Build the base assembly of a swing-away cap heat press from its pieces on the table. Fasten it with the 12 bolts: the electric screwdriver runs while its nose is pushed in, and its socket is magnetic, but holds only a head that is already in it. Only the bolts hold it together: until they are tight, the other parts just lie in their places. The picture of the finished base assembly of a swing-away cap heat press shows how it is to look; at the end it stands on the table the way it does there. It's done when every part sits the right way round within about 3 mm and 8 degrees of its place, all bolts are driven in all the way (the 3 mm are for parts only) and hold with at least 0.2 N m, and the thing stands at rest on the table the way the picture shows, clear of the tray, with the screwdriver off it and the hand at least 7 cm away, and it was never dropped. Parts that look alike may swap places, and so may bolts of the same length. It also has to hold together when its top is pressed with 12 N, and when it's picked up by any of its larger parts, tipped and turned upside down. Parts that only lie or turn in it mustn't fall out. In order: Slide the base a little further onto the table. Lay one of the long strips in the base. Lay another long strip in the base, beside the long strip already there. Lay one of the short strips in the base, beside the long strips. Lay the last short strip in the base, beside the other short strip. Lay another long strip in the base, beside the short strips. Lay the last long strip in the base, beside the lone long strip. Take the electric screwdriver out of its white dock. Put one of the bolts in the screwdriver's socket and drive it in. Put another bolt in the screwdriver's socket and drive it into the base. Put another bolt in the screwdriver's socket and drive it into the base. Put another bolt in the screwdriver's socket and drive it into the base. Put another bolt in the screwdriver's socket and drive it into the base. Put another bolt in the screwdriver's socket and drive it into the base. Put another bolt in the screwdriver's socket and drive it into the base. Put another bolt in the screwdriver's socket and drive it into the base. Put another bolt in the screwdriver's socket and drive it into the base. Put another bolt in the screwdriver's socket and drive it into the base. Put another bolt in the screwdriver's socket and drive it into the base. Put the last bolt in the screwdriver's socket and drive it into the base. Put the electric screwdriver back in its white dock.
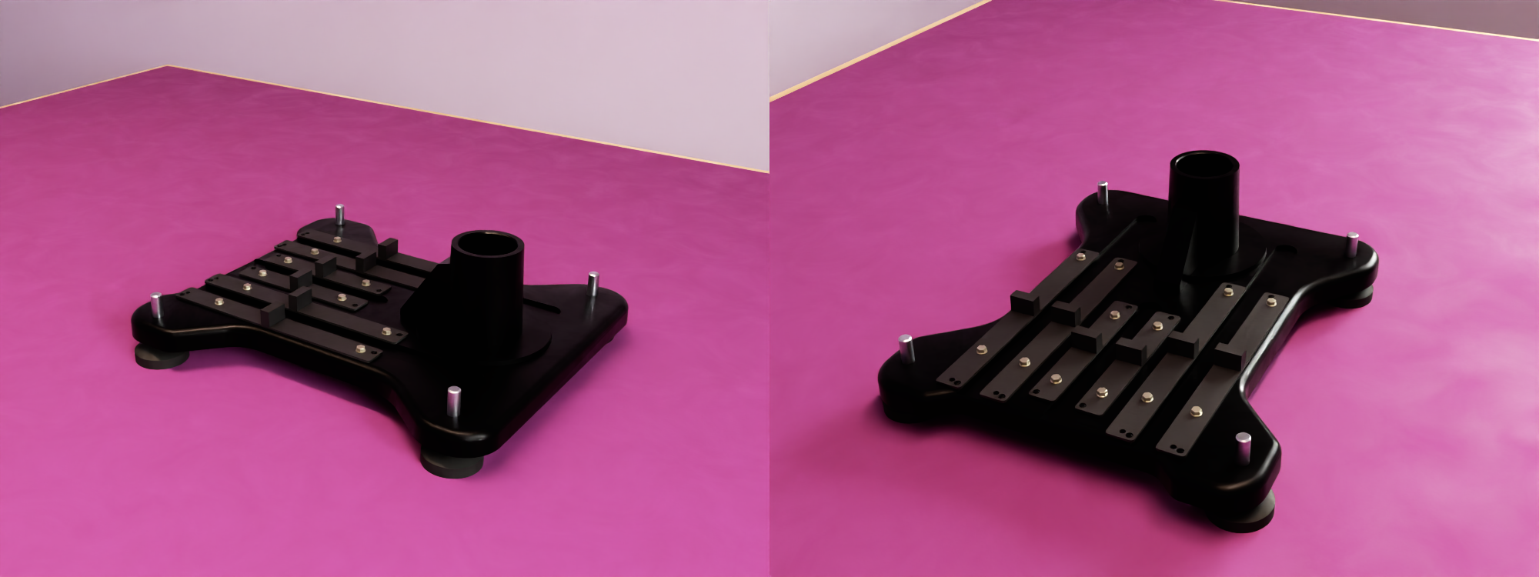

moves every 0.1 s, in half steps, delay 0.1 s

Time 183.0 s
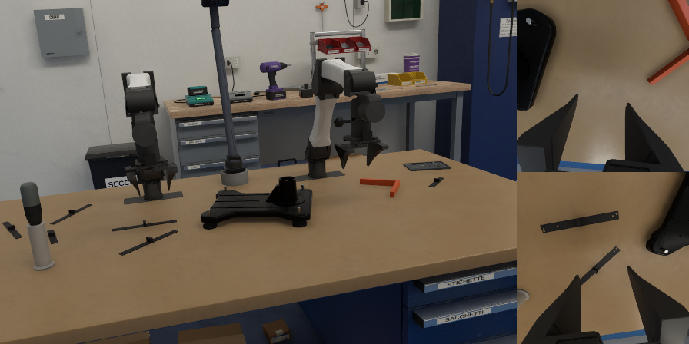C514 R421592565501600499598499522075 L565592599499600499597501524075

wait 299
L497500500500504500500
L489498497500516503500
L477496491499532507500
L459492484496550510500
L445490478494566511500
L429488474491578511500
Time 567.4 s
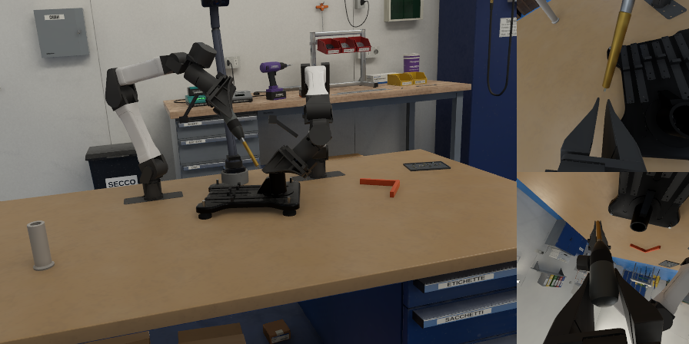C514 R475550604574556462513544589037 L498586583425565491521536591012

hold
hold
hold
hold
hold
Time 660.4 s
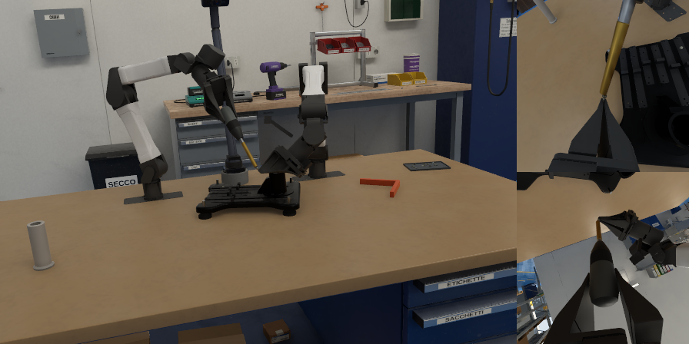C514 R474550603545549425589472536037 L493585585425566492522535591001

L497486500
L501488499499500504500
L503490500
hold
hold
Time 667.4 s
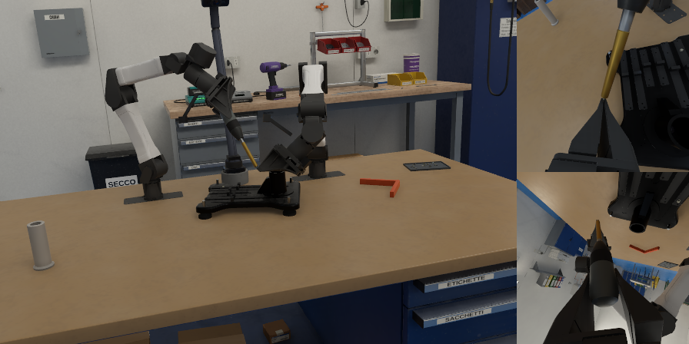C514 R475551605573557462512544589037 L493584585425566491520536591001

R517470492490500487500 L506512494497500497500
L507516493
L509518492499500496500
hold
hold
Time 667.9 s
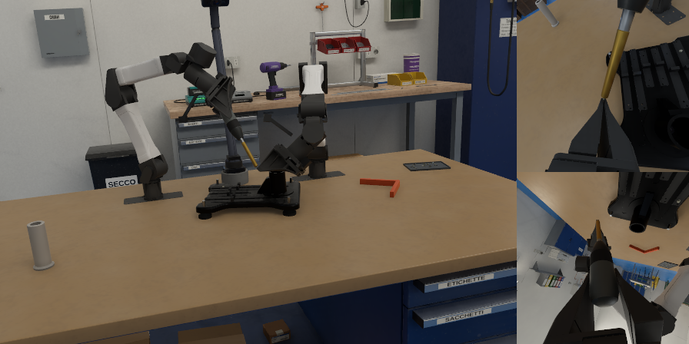C514 R475551605573557462512544589037 L493585585424564492520536591001

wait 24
L507512493497498494500
L506508494497500497515
L504506496497500500511
hold
hold
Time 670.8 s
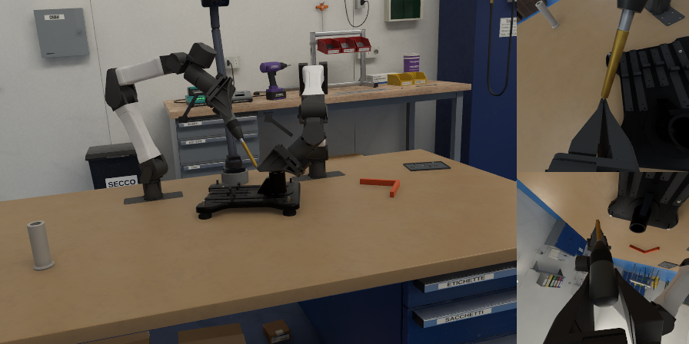C514 R475551605573557462512544589037 L493585585424564492520536591001

hold
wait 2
L504506499
L506506500500502497500
L507506501
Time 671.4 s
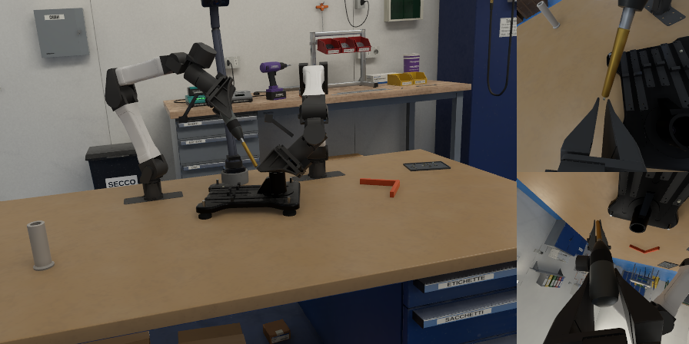C514 R475551605573556462512544589037 L494585585423564491520537591012

L508504503
L511504503500502500500
L514506500
L516506496
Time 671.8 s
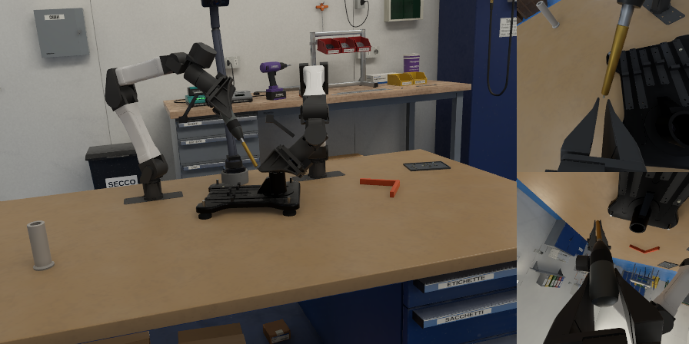C514 R475551605573556462512544589037 L495585585424564491520537591012

L514506494
L511502494501500501500
hold
hold
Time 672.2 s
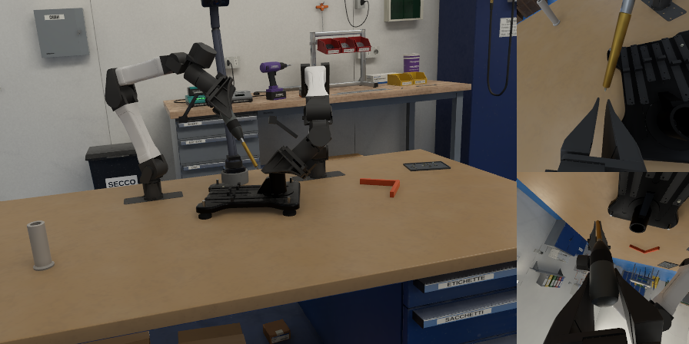C514 R475551605573556462512544589037 L497586583424564491520537591012

hold
hold
hold
hold
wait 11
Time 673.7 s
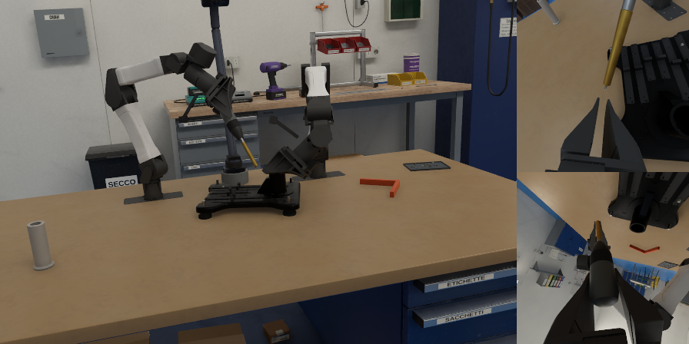C514 R475551605573556462512544589037 L497586583424564491520536591012

hold
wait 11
R510478496499502490500 L503504500499502501500
R497498508511508497500 L511516492493504499500
R484518527528514506500 L530528482489506494500
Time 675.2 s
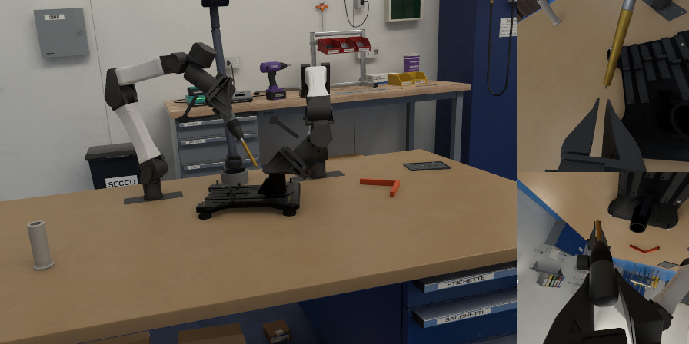C514 R475550605573556462512544589037 L497586583424564491520536591012

R470538546547522516500 L557538472482504487500
R456548563558528524500 L587542465478504480500
R446546576565534532500 L613542464475500474500
R437540584566538536500 L632540466475500472500
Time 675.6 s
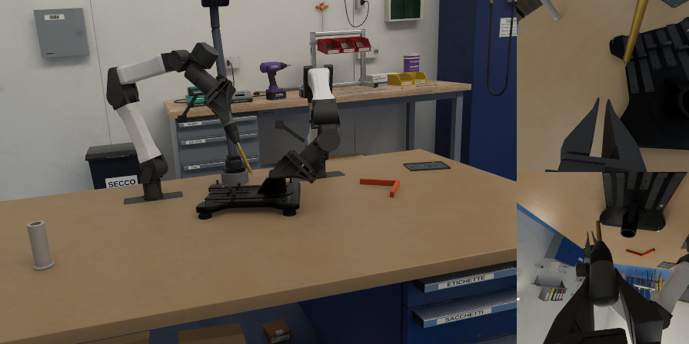C514 R472555610565568468517528594037 L505590579427566486521542588012

R434532584563542539500 L640536474476500470500
R436524580558540539500 L643534480478500469500
R450516569546536533500 L646534488480500469500
R468512554534530526500 L646536494483500469500
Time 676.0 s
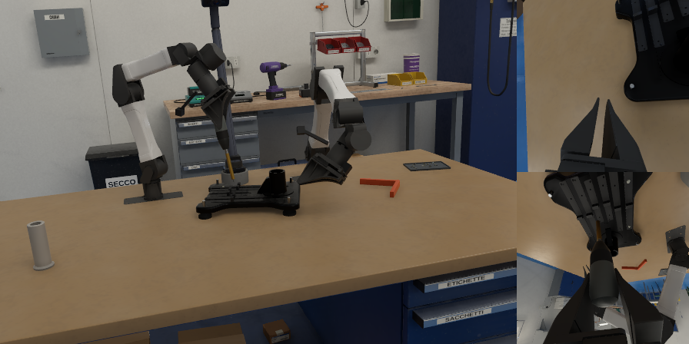C514 R465559620548586480529506596037 L526594573436573475523549584012

R491518534518518513500 L646536500485500467500
R507524518507510504500 L646536505486502469500
R508526509501504499500 L647534512489502469500
R510520501497500497500 L648534519492504469496
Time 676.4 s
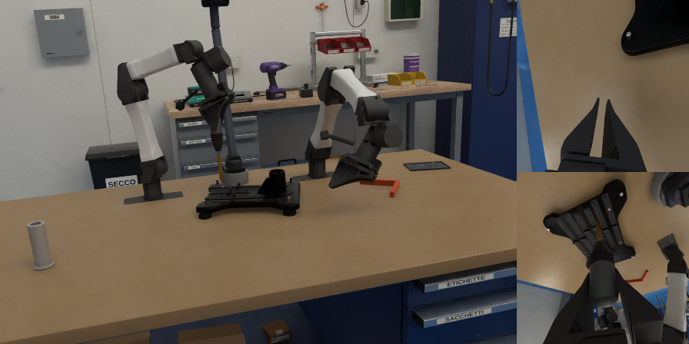C514 R461564626536592487536499593037 L551598572448579466528553580012

L647534527493504467500
L645532534495504469500
L643534542497504469505
R511494494 L640532548499504470500
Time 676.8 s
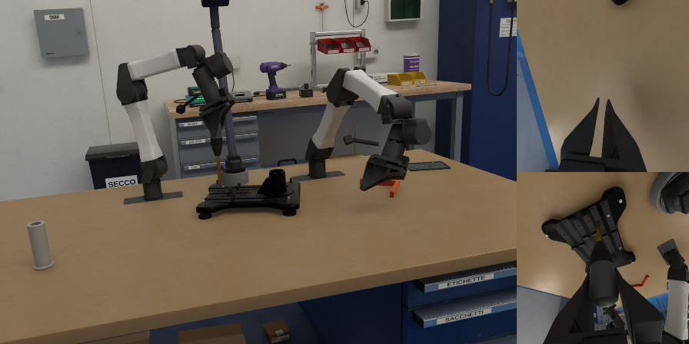C514 R462565627536592487536499593037 L570602574459583462533552579012

L635530555502506470500
R509494494497502494500 L634528562502506470500
L634526567503508472500
L632526575506508472500
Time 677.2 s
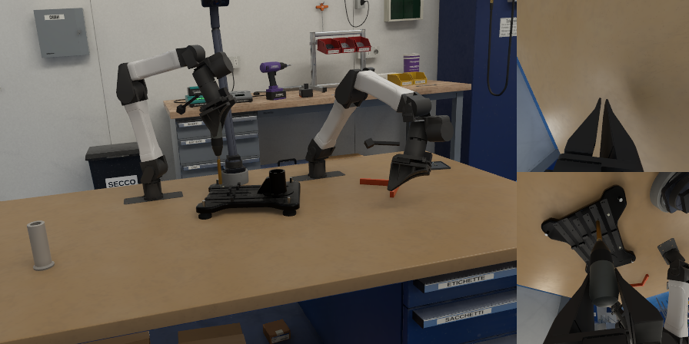C514 R462565627537592487536499593037 L591605580471587460538549579007

L627524580507508473500
L621522589509508475500
L614520596510508476500
L607520600511508477500
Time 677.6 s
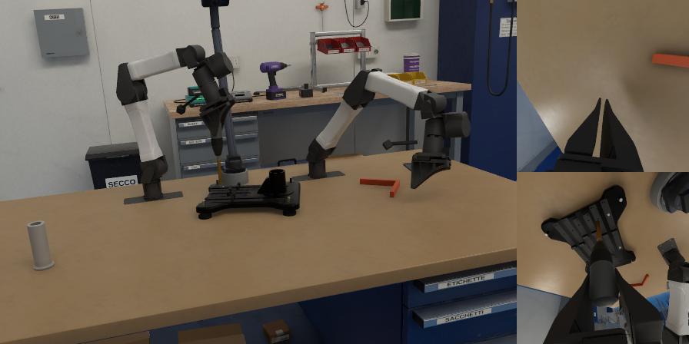C514 R462565627537592487536499593037 L610607591481590462543543579007

L602520607511508477500
L598520611513508479500
L595520614514510480500
L592518614516510482500
